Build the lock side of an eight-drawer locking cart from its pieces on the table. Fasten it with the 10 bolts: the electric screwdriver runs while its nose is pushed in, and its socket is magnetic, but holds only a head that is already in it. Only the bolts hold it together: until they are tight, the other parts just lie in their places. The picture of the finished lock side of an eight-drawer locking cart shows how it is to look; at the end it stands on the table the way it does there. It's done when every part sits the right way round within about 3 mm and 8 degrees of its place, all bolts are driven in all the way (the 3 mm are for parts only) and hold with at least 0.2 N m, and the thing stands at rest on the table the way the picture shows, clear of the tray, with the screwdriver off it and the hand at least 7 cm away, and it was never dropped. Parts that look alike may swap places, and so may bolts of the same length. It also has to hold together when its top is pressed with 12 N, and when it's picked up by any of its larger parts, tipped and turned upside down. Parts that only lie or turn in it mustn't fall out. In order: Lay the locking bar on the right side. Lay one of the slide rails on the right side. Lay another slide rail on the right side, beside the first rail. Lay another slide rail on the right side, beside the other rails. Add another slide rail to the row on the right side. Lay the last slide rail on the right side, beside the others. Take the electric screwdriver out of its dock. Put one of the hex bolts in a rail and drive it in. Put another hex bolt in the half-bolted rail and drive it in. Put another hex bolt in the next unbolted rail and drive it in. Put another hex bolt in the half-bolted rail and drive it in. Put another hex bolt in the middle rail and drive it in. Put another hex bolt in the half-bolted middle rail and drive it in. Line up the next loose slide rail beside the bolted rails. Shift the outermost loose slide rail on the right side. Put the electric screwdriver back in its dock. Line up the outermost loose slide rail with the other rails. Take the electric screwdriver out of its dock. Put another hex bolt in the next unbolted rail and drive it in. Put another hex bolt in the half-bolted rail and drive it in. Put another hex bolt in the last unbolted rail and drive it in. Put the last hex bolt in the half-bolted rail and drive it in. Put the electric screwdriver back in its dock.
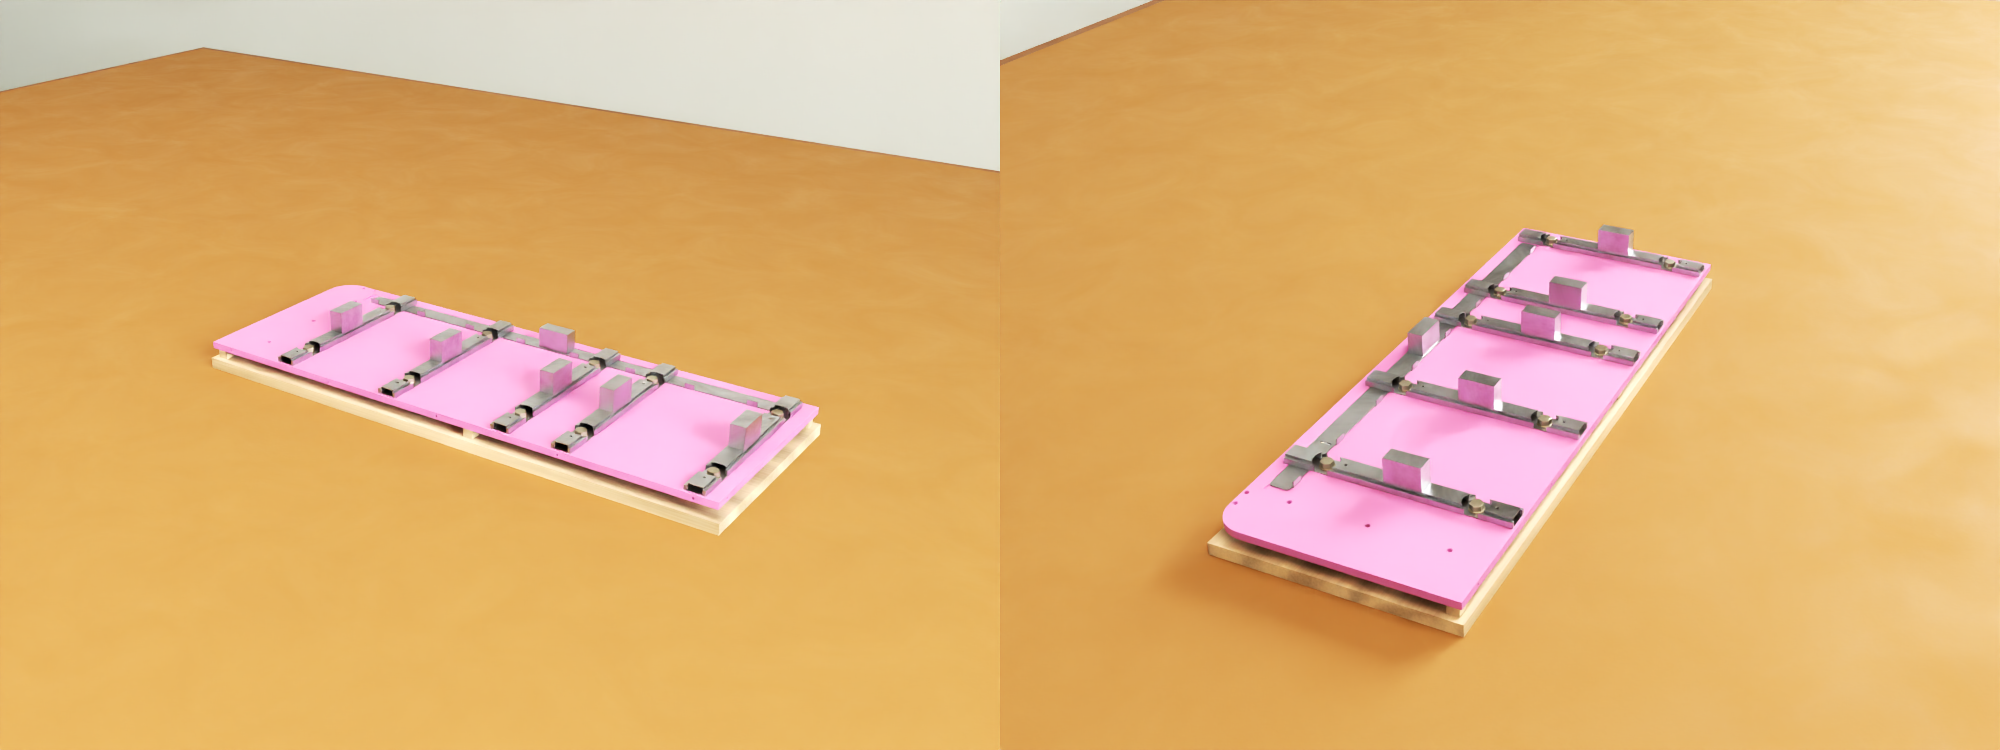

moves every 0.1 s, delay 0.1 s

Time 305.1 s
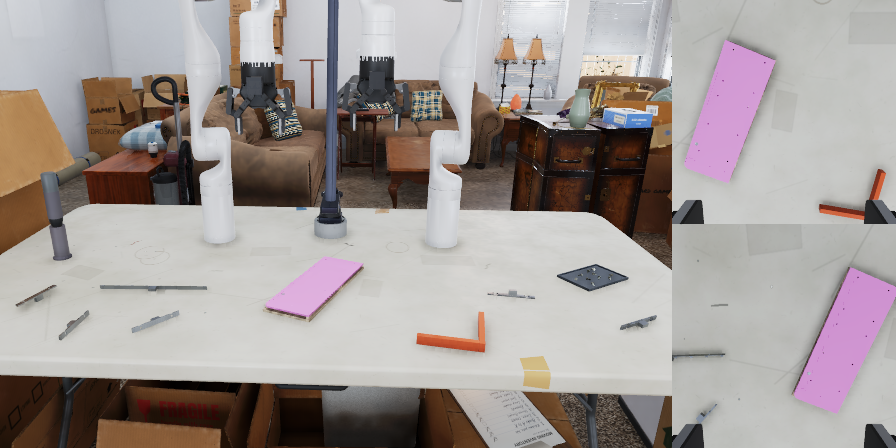C519 R461555563500600500600500496086e416471627 L525552559500600500600500496086e578471617

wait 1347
R500500500500500500460
R494504499500503500460
R487509498500506499460
R477517497500510499460
R470522497500514499470
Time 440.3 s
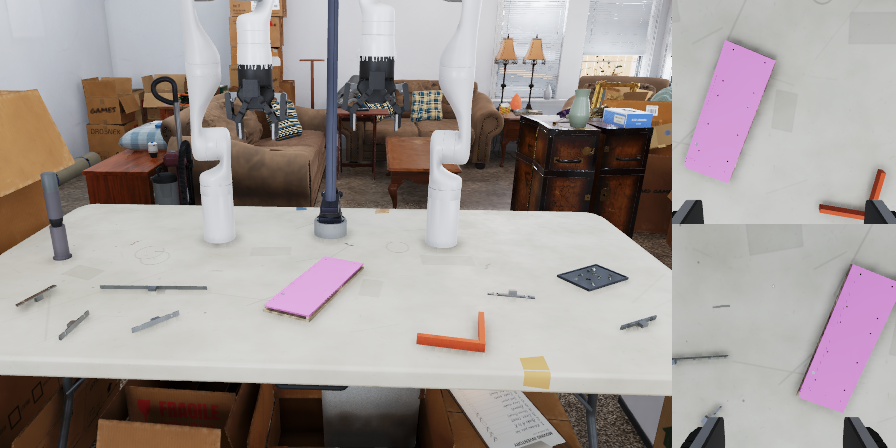C519 R457558562500600500600500490046e416470629 L525552559500600500600500496086e578471617

R464528496500517498500
R462529495500518498500
R461529494500518498500
R461528494500519498500
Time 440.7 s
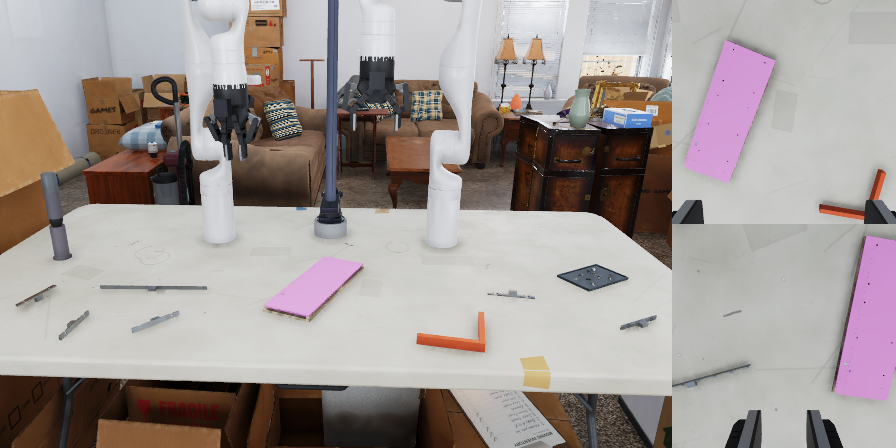C519 R444568561502600501595498469027e415470632 L525552559500600500600500496086e578471617

R461528495500519498500
R460528495501519499500
R460527495501519499500
R460527494501518498500
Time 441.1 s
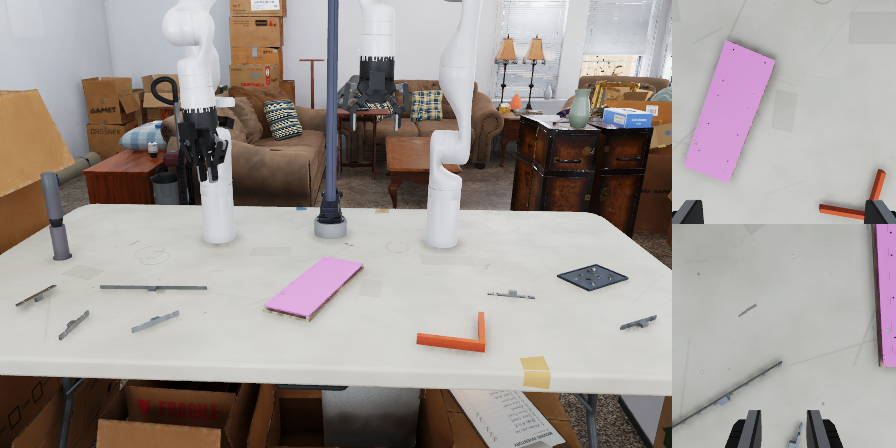C519 R428580558505600501583496445027e414470630 L525552559500600500600500496086e578471617

R460528495501518498500
R460528495501519499500
R461527495501519499500
R460528495501519499500
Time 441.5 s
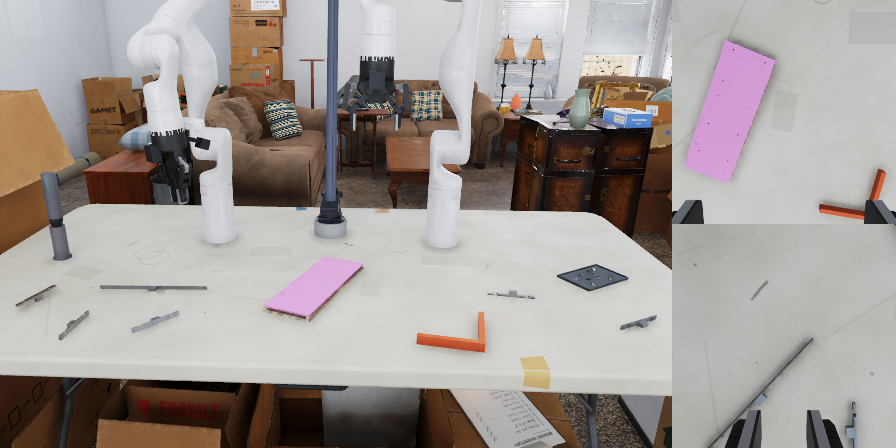C519 R409593555508600501562496422027e411472619 L525552559500600500600500496086e578471617

R459528495501518499500
R460528494501518499500
R461528494501519498500
R462530496501519498500
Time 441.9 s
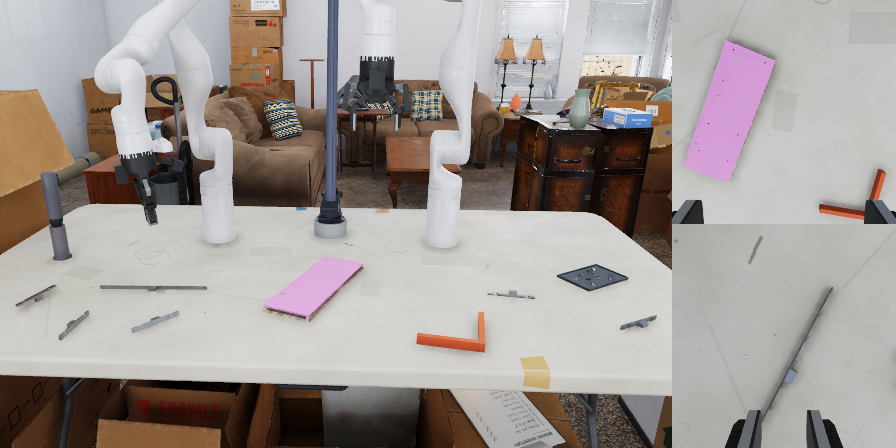C519 R392605553511599501539497408027e404475606 L525552559500600500600500496086e578471617

R465534497502518499500
R469537497502518499500
R477539497502518499500
R486538497501516499500
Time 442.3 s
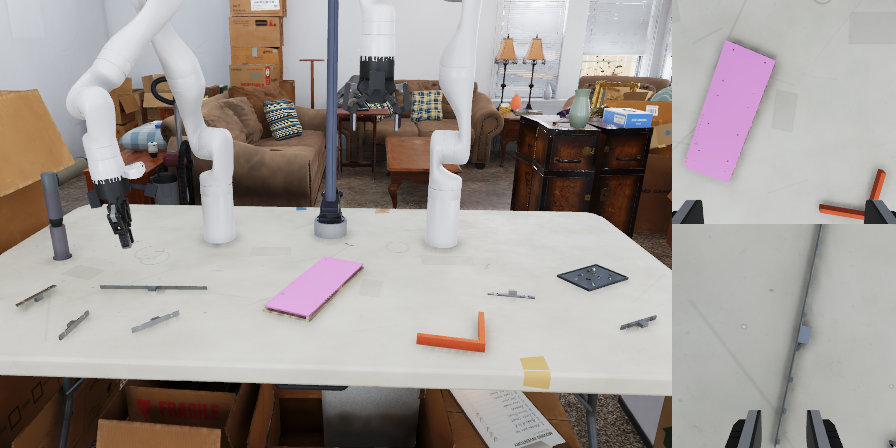C519 R378620551513599501512499401027e394483592 L525552559500600500600500496086e578471617

R495535498500511499500
R498529499500505500500e491514480
R501517499
R501506499
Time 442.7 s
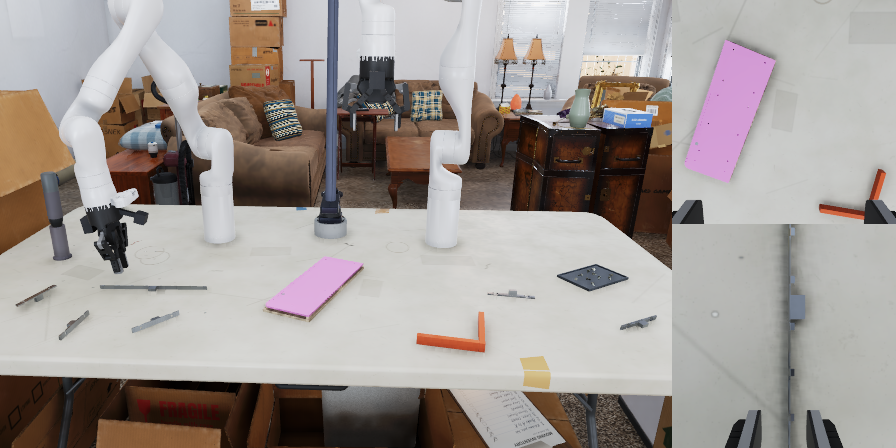C519 R376633551515599501499501400027e389488585 L525552559500600500600500496086e578471617

R499500500
hold
hold
hold
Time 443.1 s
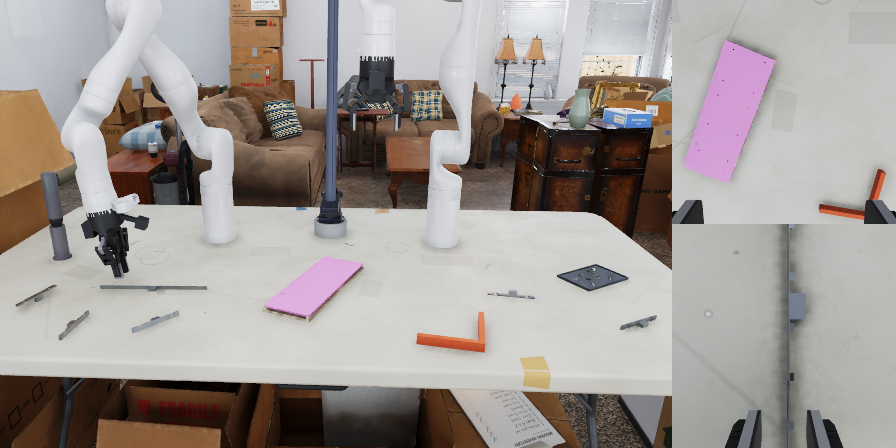C519 R376634551514599500499501400027e389489584 L525552559500600500600500496086e578471617

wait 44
R501507499
R502516497
R503521498
R502518499
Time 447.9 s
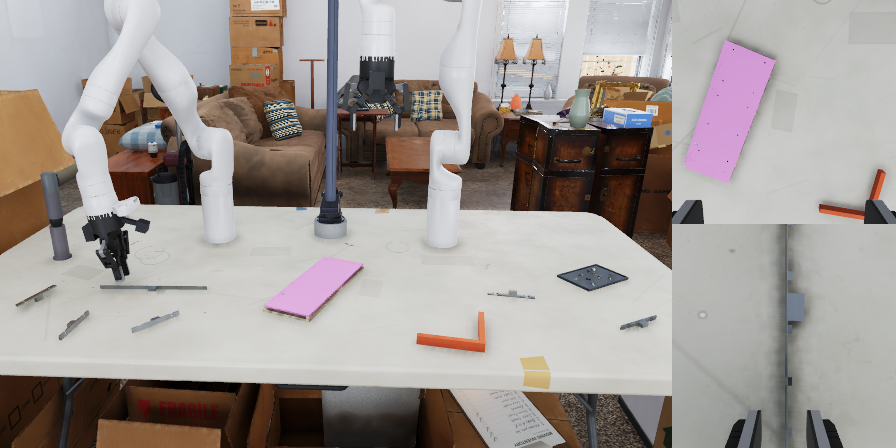C519 R376637550514599501500501400027e388490581 L525552559500600500600500496086e578471617

R501511500
hold
R500500500
R500500501500500500473
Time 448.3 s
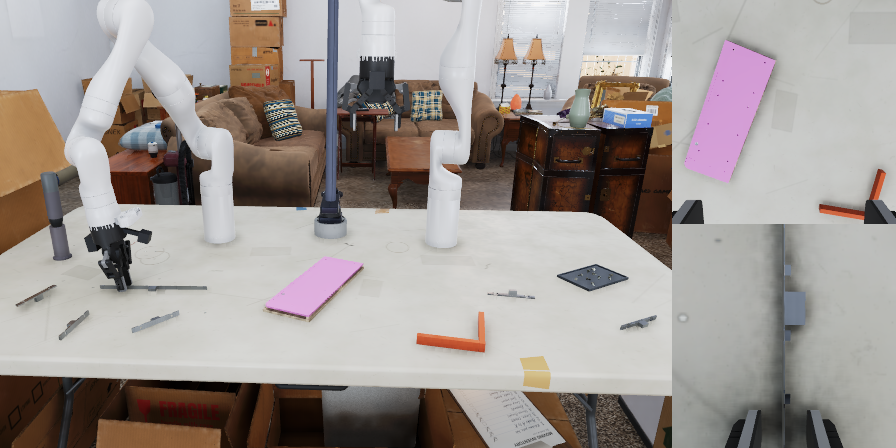C519 R377643550514599500499501400027e385493578 L525552559500600500600500496086e578471617

R500500500
hold
hold
hold
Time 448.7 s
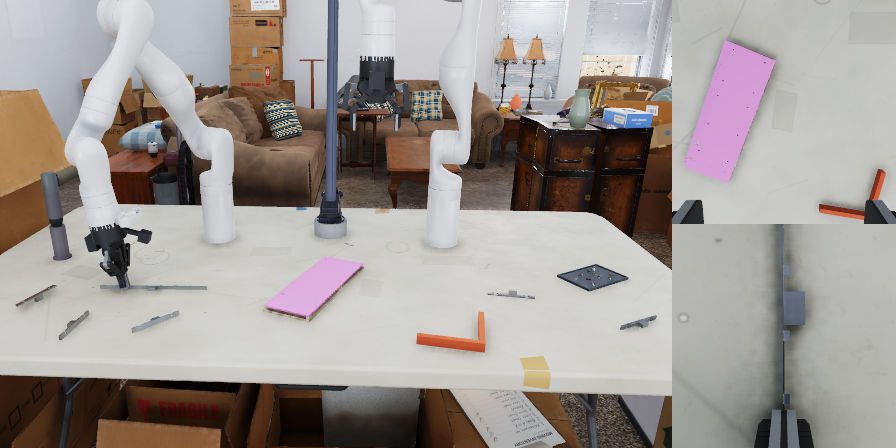C519 R377643550514599500499501400000e385493578 L525552559500600500600500496086e578471617

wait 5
R500500500500500500520
hold
hold
hold
